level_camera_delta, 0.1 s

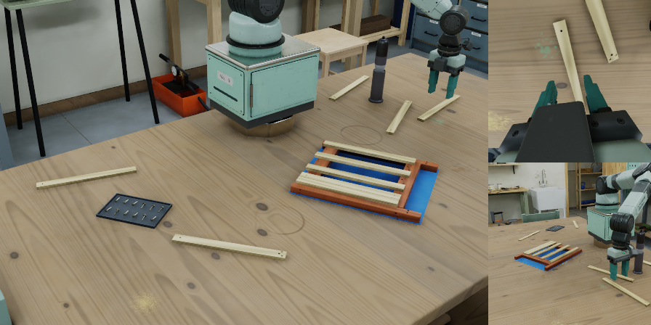R 606 709 1661, 0 100 0, -69 0 73, 50. Camera 778, 0 50 87, 100 0 0

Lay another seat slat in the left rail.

R510511519500494499500
